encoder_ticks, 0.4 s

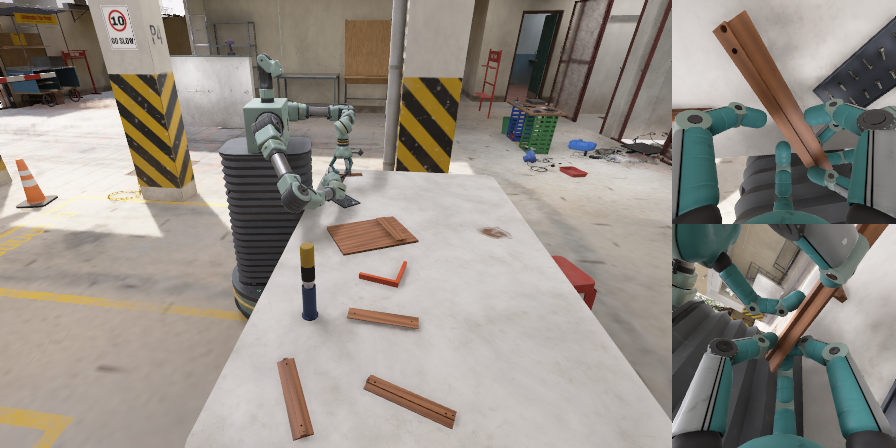R joints 32 54 -67 116 -48 44 -111, 311 -42 86, -13 99 -8, 3 -8 -100, 4, tips 0 -16 145, 4 5 141, -5 5 142. L joints 86 14 -93 115 -129 103 -3, 383 -15 88, 2 -5 -100, 30 -95 5, 42, tips 0 31 133, 23 -15 132, -24 -15 132. Torso joints 299. Base. Camera 299 -1728 702, 2 88 -47, 100 -3 0
2413,2660,1290,3373,1499,2554,787,4,0,-16,145,4,5,141,-5,5,142,3029,2209,989,3360,581,3221,2009,42,0,31,133,23,-15,132,-24,-15,132,299,0,0,2048

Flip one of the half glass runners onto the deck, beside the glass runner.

2413,2660,1290,3373,1500,2554,786,0,0,-1,137,-6,-3,133,7,-4,132,3037,2210,995,3363,589,3226,2007,50,0,33,134,29,-17,134,-29,-16,134,299,0,0,2048
